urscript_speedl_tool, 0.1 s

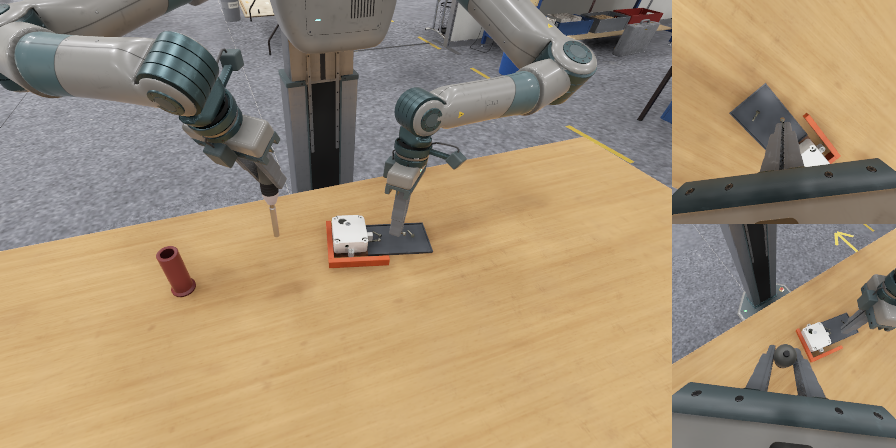R -120 373 518, 23 87 45, 89 0 -45, 32. L 135 532 548, -5 99 -11, -44 -12 -89, 3. Base. Camera 589, 0 69 73, 100 0 0

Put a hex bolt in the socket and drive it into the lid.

speedl(in_tool([0.000, 0.000, 0.000, 0.00, 0.00, 0.00]), a=5) # right
rq_move(210) # right
speedl(in_tool([0.010, 0.036, -0.032, -0.74, 0.15, 0.87]), a=5) # left
rq_move(255) # left
set_base([0.000, 0.000, 0.00])
